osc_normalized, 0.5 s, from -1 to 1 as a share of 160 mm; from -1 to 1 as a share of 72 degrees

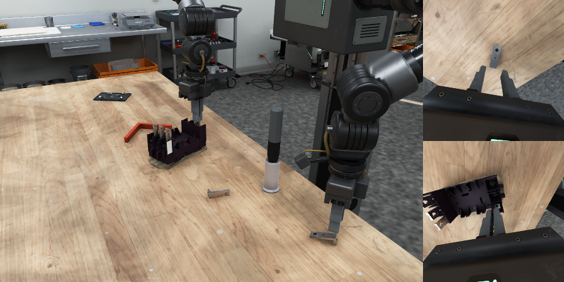R 494 -23 119, 1 -1 -100, -91 -41 0, 4. L 395 498 60, -1 0 -100, -80 -60 0, 34. Base. Camera 878 925 540, -37 -82 -44, -91 42 -1

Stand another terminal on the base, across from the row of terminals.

[-0.003, -0.003, -0.008, -0.002, 0.002, 0.000, 1.00, 0.000, 0.000, 0.000, 0.000, 0.000, 0.000, 0.38, 0.000, 0.000, 0.000]
